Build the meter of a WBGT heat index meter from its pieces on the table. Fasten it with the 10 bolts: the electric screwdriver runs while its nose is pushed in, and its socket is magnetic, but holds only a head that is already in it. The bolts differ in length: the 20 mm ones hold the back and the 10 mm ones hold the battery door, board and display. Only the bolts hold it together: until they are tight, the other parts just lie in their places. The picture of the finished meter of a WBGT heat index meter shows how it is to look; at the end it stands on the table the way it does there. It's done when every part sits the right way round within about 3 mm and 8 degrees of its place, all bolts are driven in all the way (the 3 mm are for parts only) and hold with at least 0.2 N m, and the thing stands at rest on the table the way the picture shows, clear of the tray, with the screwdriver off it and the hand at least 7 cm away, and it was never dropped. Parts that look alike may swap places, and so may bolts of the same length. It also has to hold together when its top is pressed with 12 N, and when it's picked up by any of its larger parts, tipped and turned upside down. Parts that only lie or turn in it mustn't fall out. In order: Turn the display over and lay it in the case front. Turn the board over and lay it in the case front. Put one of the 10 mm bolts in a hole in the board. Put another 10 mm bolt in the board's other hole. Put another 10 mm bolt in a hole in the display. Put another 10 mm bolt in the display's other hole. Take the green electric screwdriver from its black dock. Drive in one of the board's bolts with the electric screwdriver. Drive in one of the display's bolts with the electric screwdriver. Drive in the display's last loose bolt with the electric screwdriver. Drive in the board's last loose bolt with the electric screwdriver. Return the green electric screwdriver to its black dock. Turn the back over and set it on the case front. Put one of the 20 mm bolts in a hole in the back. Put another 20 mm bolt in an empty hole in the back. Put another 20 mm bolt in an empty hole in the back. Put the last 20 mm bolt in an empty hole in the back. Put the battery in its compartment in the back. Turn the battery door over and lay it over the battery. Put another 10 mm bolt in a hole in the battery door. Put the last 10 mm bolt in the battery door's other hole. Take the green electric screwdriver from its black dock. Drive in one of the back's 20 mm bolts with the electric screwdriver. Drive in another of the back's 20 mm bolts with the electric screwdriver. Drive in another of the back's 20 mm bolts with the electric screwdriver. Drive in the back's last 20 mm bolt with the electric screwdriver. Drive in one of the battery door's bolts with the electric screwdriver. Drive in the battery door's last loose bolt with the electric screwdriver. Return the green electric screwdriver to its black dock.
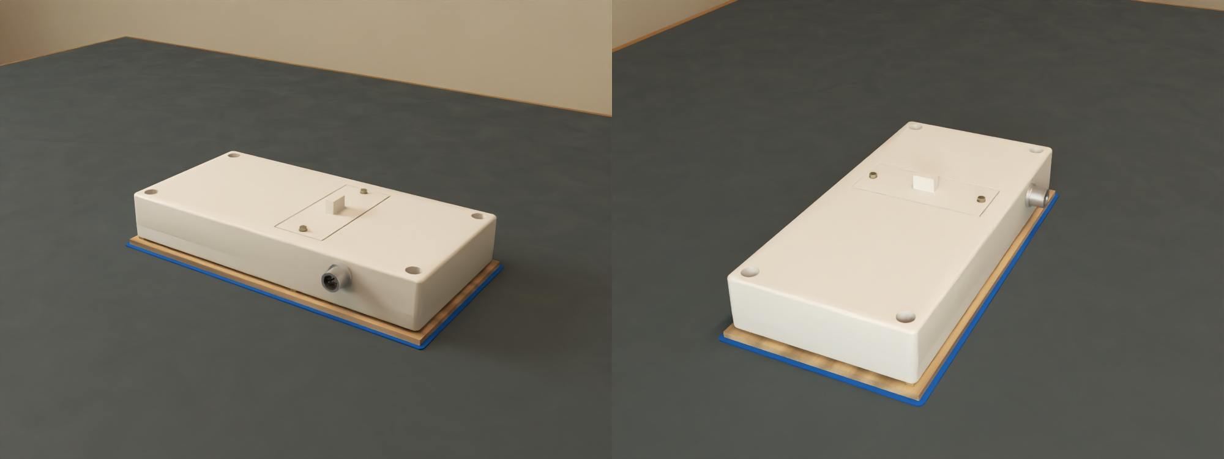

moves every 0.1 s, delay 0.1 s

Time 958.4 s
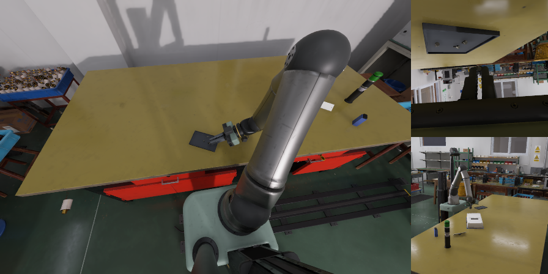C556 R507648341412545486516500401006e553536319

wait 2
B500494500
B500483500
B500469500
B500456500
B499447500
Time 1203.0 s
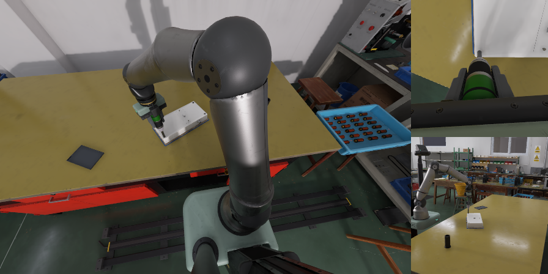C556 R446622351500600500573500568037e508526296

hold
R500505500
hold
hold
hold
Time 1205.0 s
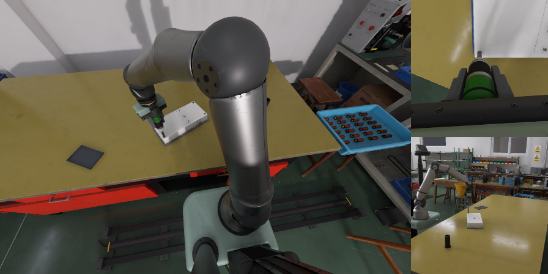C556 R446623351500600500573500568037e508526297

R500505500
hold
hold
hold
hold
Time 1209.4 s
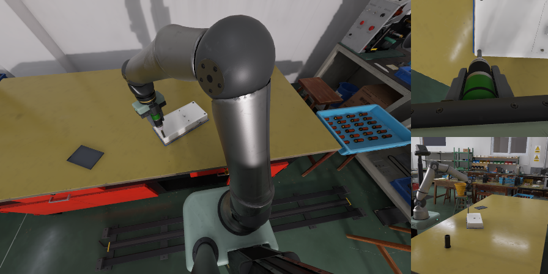C556 R446620351500600499571500571037e509525296

R500498500
R500490500
R502480503501501500500
R508479515501504500500
R515485529500507500500
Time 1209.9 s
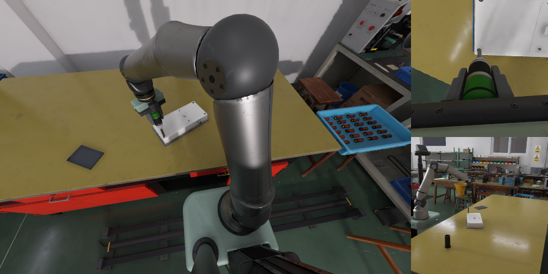C556 R447615351500600500571500570037e510525294

R521492539499509500500
R523496542500509500500
R523498543500510500500
R522498542500510500500
R522497541501510500500
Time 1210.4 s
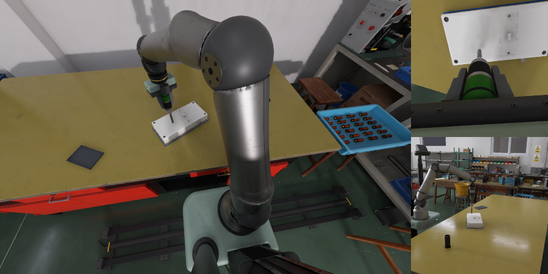C556 R457611371500600499582500558037e511527302

R522497541501510500500e503510523
R522497541500510500500
R522498541500510500500
R522497540501510500500
R523497541501510500500
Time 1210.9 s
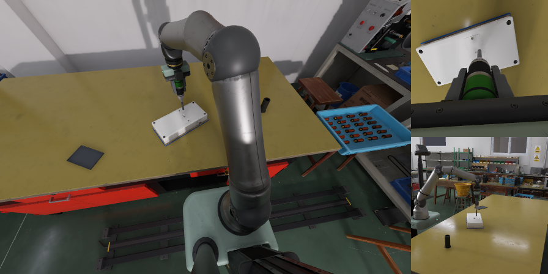C556 R470610394500600499591500541037e511534315

R521498539500509500500
R519501535500508500500
R513508523501505500500
R506515512501503500500
R501511504
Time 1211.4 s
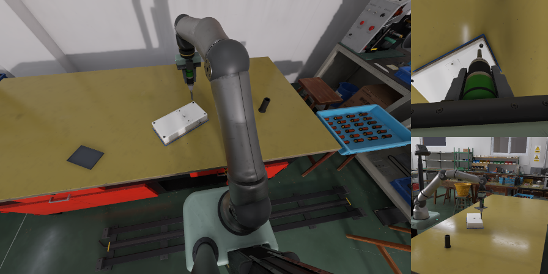C556 R480611413500600500596500527037e512544328

hold
hold
hold
hold
hold
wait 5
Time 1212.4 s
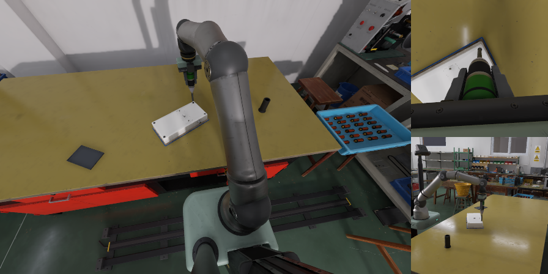C556 R481614414500600500597500525037e512545329

R500500500
R500502500
R500504499
R500505499
R500505500
R501506500
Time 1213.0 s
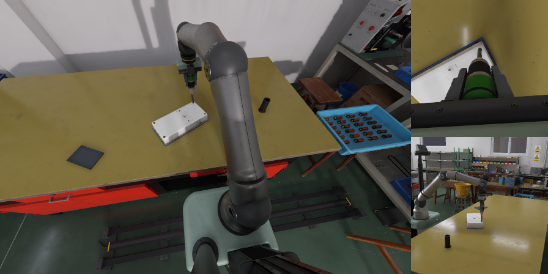C556 R481617414500600500597500525037e512545329

R501506499
R500505499
R500507500
R500507500
hold
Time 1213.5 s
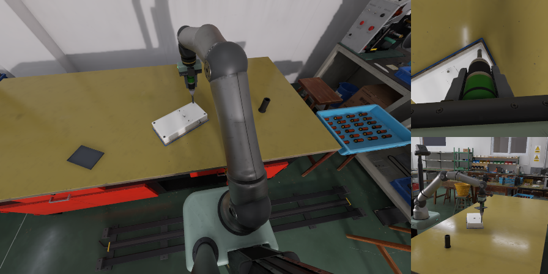C556 R481620414500600501597500526037e511545330

R500501500
R500503500
R499504500
R499504500
R500504500
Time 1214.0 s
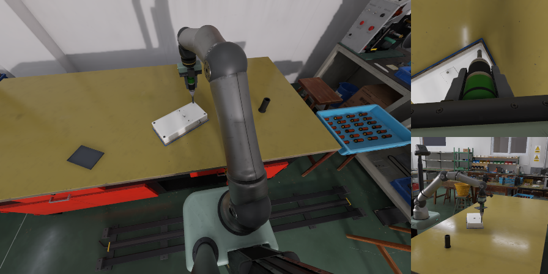C556 R481620414500600501597499525037e511545330

R500504500
R500505500
hold
hold
R500505499
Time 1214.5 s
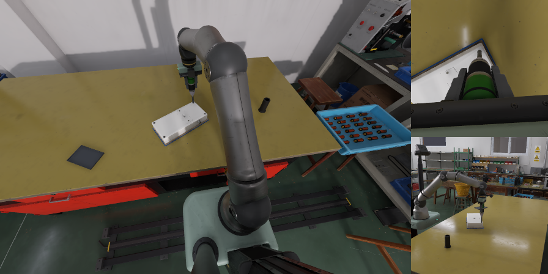C556 R481621414500600501597500525037e511545330

R499505500
hold
hold
R500504500
R500505500
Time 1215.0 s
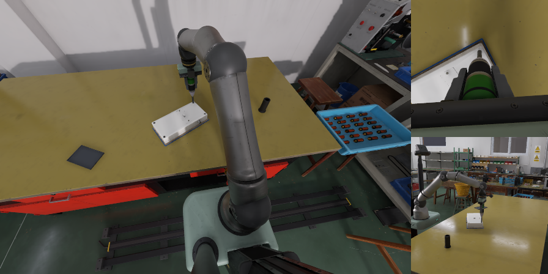C556 R481621414500600501597500525036e511545330

hold
hold
R500505500
hold
hold
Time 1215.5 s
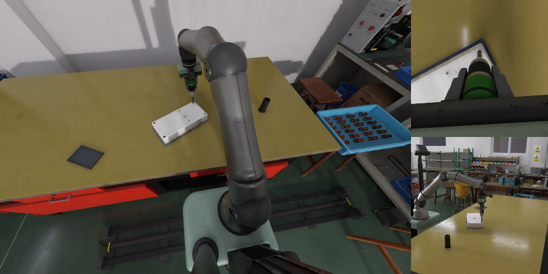C556 R481622414500600501597500525036e511546330

hold
R500505499
hold
hold
R500505500
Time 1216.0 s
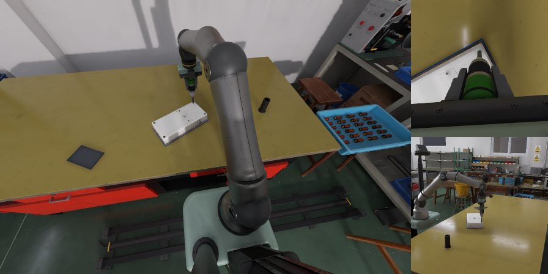C556 R481622414500600501597500526036e511545330

hold
hold
hold
hold
hold
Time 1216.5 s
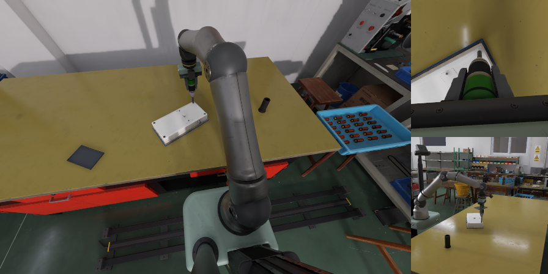C556 R481622414500600501597500525036e511545330

R500505500
hold
hold
hold
hold
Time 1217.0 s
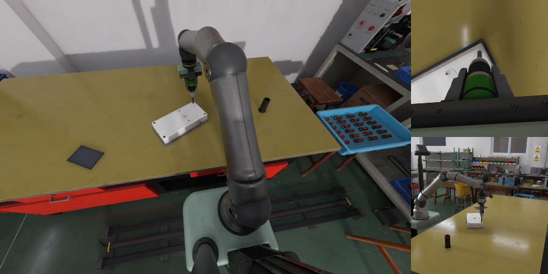C556 R481622414500600501597500526036e511546330

R500505499
hold
hold
hold
hold
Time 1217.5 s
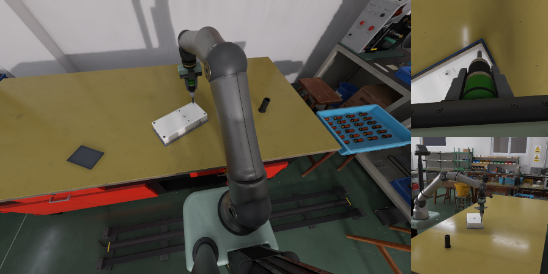C556 R481623414500600501597500525036e511545330

R500505500
hold
hold
hold
hold
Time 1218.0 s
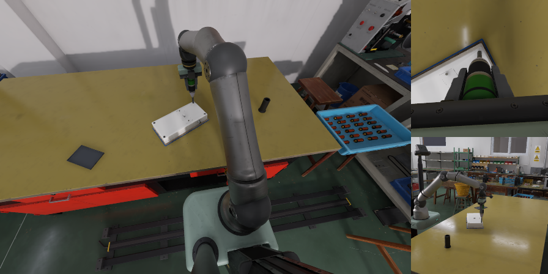C556 R481623414500600501597500525036e511546330

R500505499
hold
R500505500
hold
R500506500
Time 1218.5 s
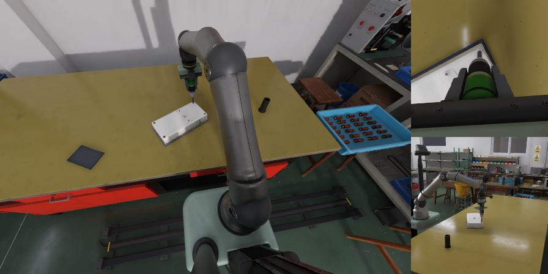C556 R481623414500600501597500526036e511546330

hold
hold
hold
hold
hold
